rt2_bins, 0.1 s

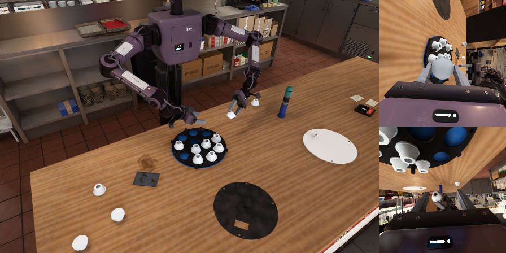R 511 -114 143, 8 85 -52, -100 9 0, 71. L 564 64 145, 34 -81 -48, -11 -54 84, 54. Base. Camera 1357 -681 928, -66 39 -64, 51 86 0

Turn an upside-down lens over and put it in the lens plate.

0 127 135 132 142 125 131 91 121 123 132 113 128 128 149 128 128 128
